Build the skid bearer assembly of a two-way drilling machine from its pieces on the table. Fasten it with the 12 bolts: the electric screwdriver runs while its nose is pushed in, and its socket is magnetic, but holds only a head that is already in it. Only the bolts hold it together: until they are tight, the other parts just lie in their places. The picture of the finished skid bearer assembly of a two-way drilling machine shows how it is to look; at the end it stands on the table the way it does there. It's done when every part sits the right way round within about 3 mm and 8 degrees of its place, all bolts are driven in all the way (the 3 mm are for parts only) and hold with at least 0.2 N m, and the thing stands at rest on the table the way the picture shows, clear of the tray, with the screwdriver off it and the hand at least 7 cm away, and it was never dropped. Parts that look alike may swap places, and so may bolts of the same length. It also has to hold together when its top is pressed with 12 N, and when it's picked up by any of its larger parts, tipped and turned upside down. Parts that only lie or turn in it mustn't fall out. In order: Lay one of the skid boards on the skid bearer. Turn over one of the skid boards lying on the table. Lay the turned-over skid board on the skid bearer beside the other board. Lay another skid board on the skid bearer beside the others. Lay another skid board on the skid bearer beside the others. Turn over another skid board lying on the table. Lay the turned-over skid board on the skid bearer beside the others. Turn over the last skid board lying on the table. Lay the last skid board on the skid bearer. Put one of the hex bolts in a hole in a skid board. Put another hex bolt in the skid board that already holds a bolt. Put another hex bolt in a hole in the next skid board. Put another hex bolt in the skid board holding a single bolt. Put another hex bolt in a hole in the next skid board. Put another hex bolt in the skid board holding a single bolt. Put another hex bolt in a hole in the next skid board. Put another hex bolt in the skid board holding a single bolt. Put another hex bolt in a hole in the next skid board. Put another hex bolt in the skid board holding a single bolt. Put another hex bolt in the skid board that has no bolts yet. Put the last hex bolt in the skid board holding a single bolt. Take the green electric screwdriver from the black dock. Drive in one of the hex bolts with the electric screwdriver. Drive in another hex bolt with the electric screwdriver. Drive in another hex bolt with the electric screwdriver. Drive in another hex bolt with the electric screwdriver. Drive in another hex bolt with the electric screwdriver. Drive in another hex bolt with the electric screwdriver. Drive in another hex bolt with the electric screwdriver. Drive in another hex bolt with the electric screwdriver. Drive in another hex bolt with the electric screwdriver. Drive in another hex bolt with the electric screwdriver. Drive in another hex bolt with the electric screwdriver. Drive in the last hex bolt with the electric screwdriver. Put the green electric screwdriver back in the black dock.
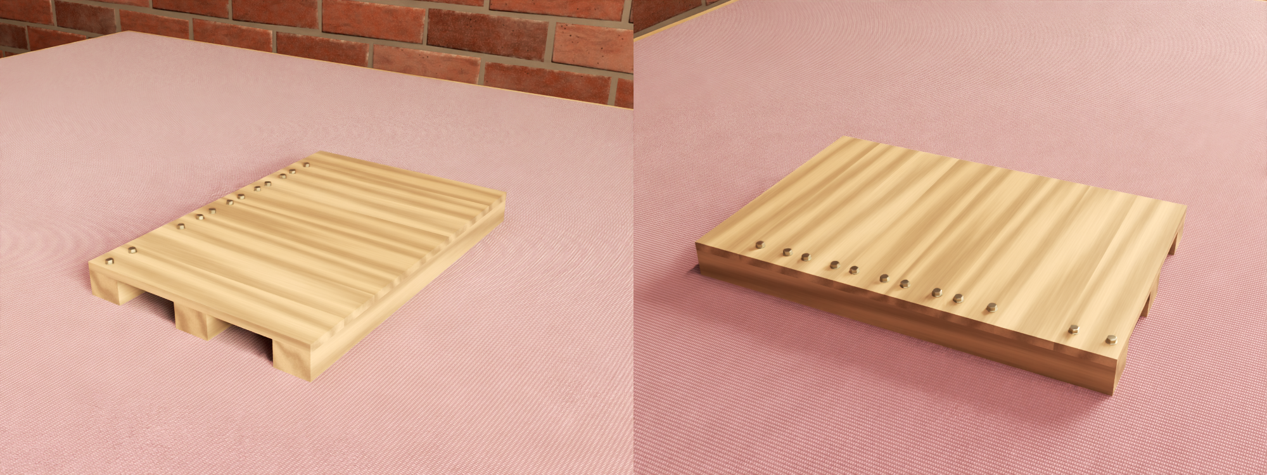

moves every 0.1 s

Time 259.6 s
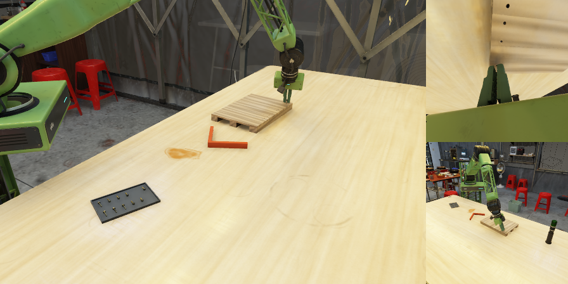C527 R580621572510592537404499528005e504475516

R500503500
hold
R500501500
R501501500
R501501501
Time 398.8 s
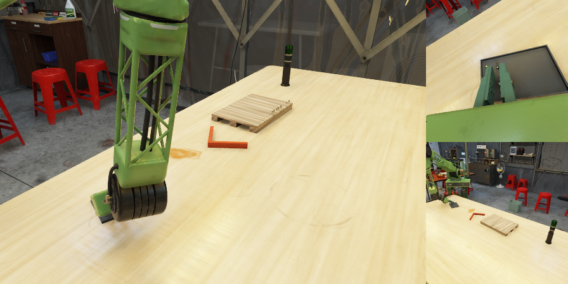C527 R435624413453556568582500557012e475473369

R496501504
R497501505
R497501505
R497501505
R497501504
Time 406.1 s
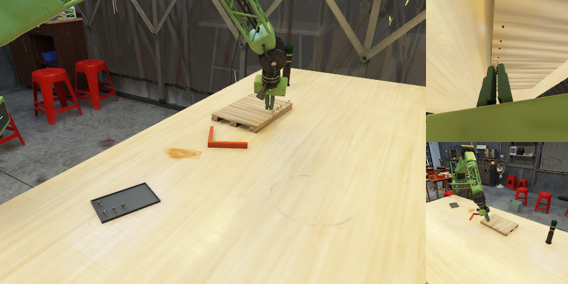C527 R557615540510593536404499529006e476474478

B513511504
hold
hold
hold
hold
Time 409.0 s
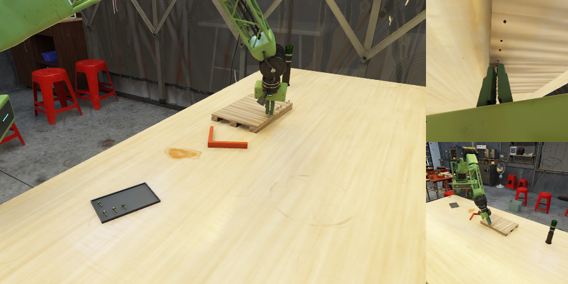C527 R557621541510593536404499529006e480478483

hold
R500501500
hold
hold
R500501501
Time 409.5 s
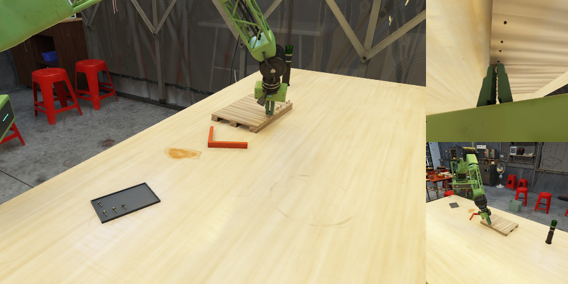C527 R557622541510593536404499528006e480478483

hold
hold
R501502500
hold
R500500500
hold
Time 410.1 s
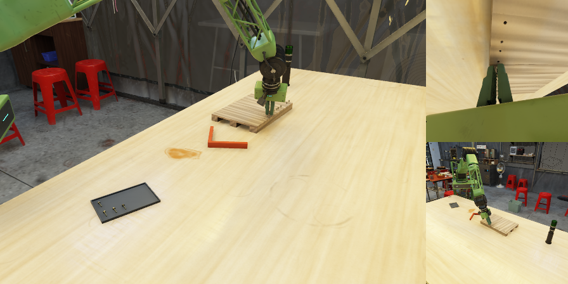C527 R557622541510593536404499528006e480478483

R500500501
hold
hold
hold
hold
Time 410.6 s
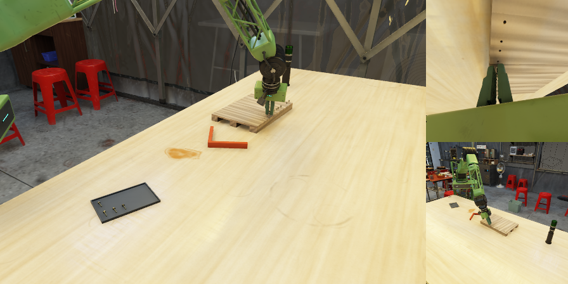C527 R557621541510593536404499529006e480478483

hold
R501500501
hold
R501501500
hold
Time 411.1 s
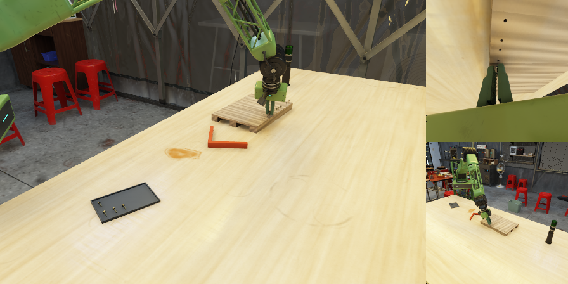C527 R558621541510593537404499528006e480478483

R499501499
hold
R500502500
hold
hold
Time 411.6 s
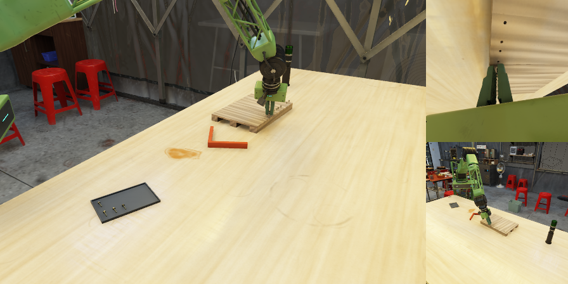C527 R557622541509593536404499528006e480478483

hold
hold
R500502501
R500503501
hold
R500503500
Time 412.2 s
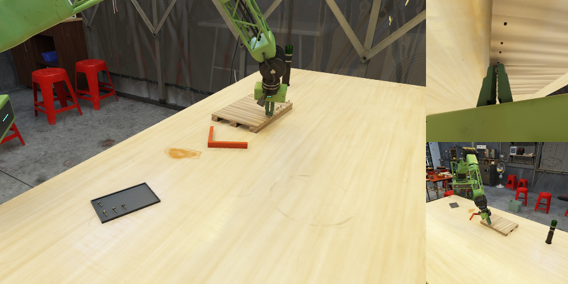C527 R557622541510593536404499529006e480478483

R500502500
R500504501
R500504501
R500504501
hold
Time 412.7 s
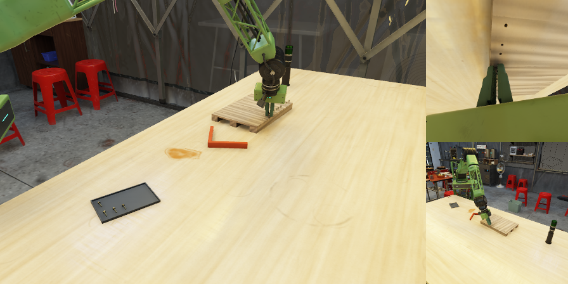C527 R557623541510593536404499529006e480479483

R500500500
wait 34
R500500501500500500515
R500500501500500500506
hold
hold
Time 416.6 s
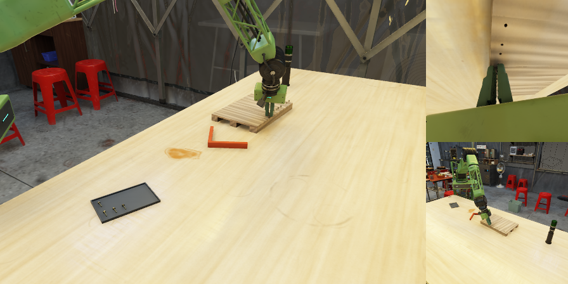C527 R557623541510593536404499529006e480479483

hold
hold
hold
hold
hold
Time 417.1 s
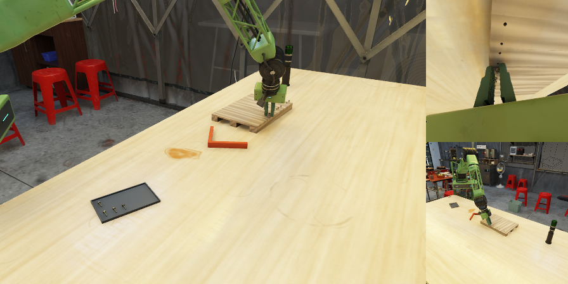C527 R557623541510593536404499528012e480479483

R500500500
R500497499
R499487498
R496479493498500501500
R485480479493498503500
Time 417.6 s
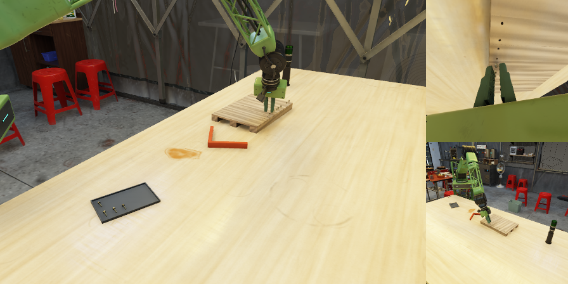C527 R556617539509594534404498528012e478475482

R475488465488497504500
R470493457485497505500
R468494455484496506500
R468496454483496506500
R467497454482496505500
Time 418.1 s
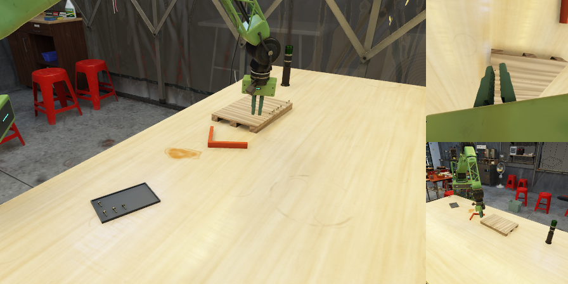C527 R539614516498600508403496522012e473462478

R468498454482496504500
R469499453481496504500
R470500452480496503500
R470500453480495502500
R469498453480495501500
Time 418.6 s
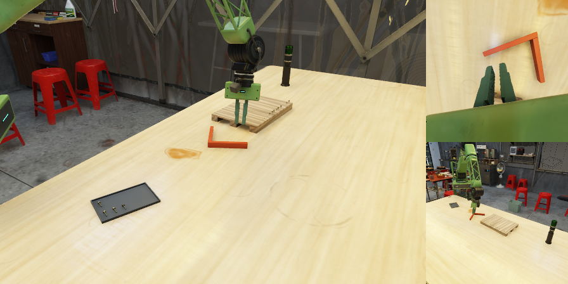C527 R522613491494597474401498515012e469456478

R470498453480494500500
R470498453479493499500
R471498453480492499500
R472497454481491498500
R472496455481491498500
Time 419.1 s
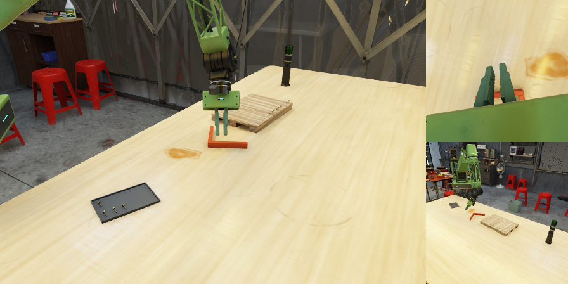C527 R507611466502582443400504501012e465453481

R471496456482490498500
R472497456483489498500
R472498456485488498500
R473500457487488498500
R473502458490487499500
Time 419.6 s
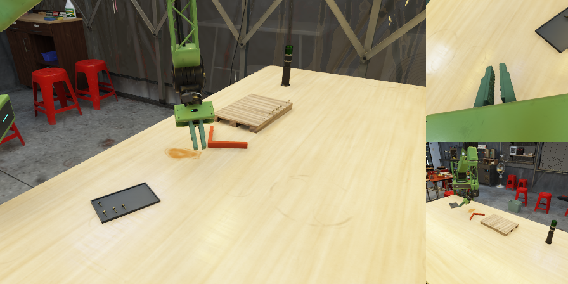C527 R492610443520564426402505478012e465455483

R473504459492487500500
R474505462493489501500
R477506466494490501500
R481505473496491501500
R485503479497493500500
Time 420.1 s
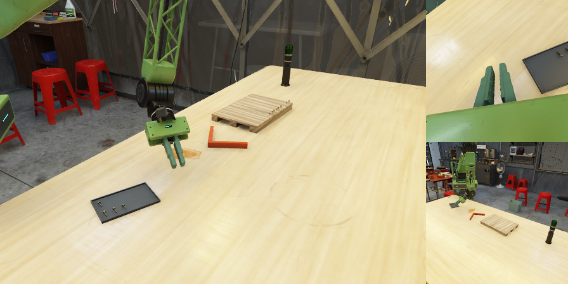C527 R480612426534557425409501459012e471462481

R492502488498496500500
hold
hold
R500500500
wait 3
B496497503
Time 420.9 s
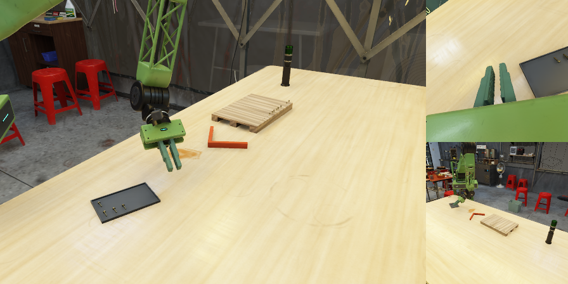C527 R479613424536556425410500457012e473464480

B488490509
B478480517
B468471524
B460465530
B454463533
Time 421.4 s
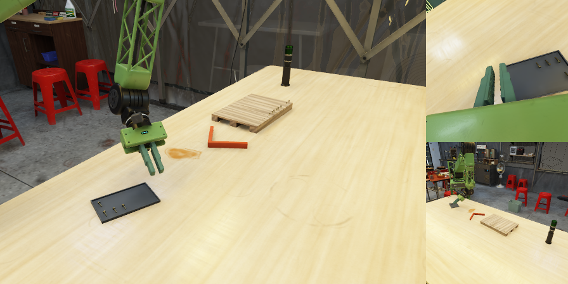C527 R466613419541556428413500450012e458464476

B451463535
B453465534
B457469531
B463475525
R500500500 B472483519
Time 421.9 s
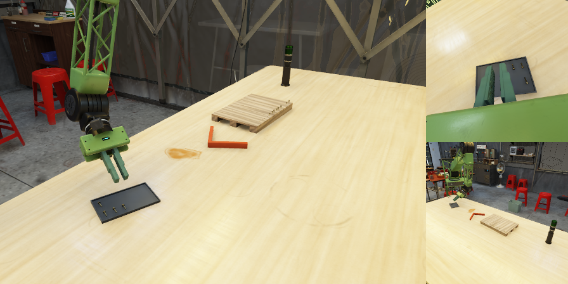C527 R447613411549556434420500440012e432464466

B483490511
hold
hold
hold
hold
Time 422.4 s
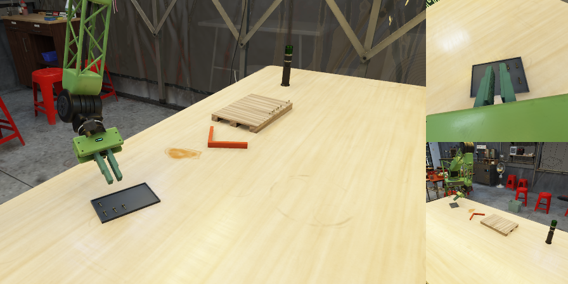C527 R445613411550556434420500439012e427464465

hold
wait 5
R500501500
R500509500
R500519501
R500524501
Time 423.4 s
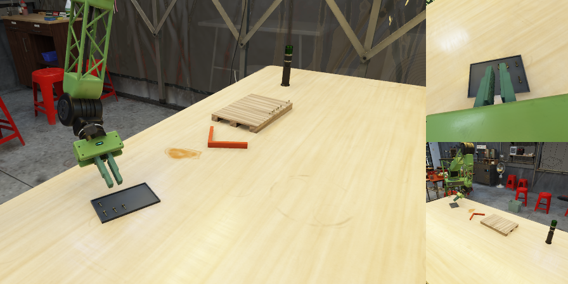C527 R445617411550556434420500440012e429468466

R499520501499500500500
R499512501
R500505501
hold
hold
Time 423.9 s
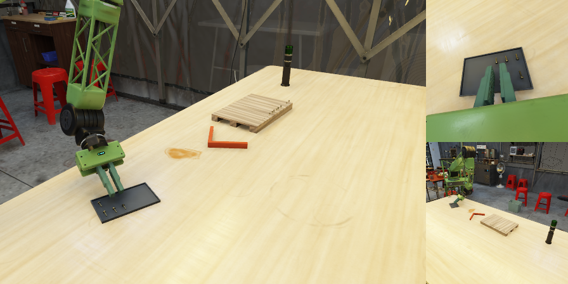C527 R445622411550555433420500440012e431475469

hold
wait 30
R501500499
R503501497
R504501495500501500500
R503501495
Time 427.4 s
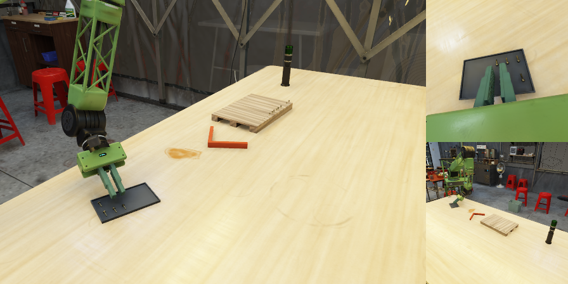C527 R446623409549556433420499440012e433475468

R503501496
R503501496
R504501495
R504501495
R504501496
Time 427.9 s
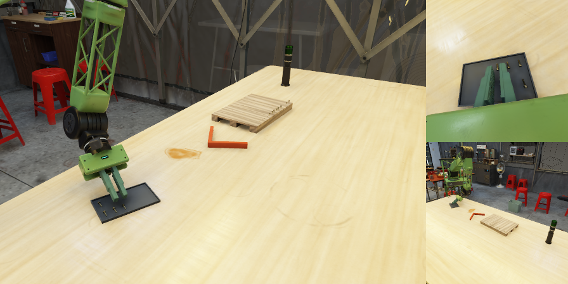C527 R448623407549555433420499440012e435476465

R503501496
R503501496
R504501496
R504501496
R502503497
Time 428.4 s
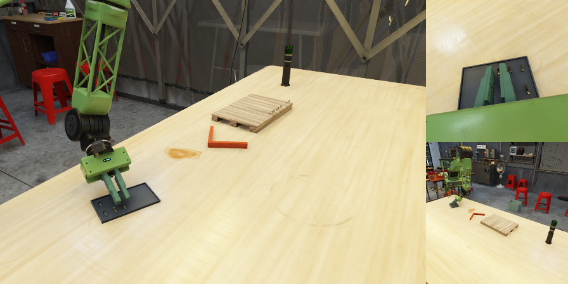C527 R449624405549556433420499440012e437476462

R501504499
R500504500
R500504500
R500504500
R500504500
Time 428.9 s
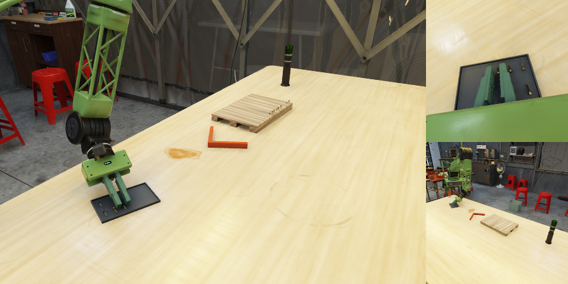C527 R450626405549555433420500440012e439479463

R500504499
R500500500
hold
hold
hold
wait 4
